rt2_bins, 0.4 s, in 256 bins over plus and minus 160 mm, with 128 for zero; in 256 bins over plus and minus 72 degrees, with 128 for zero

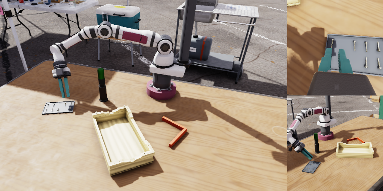R 282 -435 62, 52 39 -76, 46 -88 -14, 12. Camera 1044 201 688, -79 -23 -56, -29 96 2

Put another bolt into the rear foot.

0 126 120 113 119 123 134 216
